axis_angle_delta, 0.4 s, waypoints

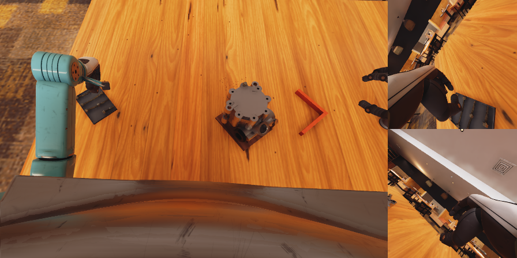R 394 -396 231, 72 27 -64, 60 23 77, 48, tips 15 16 124, 21 78 125, 4 79 125. L 488 338 92, 0 18 -98, -99 -13 -2, 5, tips 18 -33 106, 18 -61 108, 6 -43 74. Base. Head 3 66. Camera 122 3 593, 40 2 -92, 4 -100 0

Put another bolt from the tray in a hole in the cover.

right gripper: 4.8; thumb: 0.0 0.0 0.0; index: 0.0 0.0 0.0; middle: 0.0 0.0 0.0
left position: 0.2 9.5 -5.1; rotation: -0.48 -0.13 0.87 27.5; gripper: 0.5; thumb: 0.0 0.0 0.0; index: 0.0 0.0 0.0; middle: 0.0 0.0 0.0
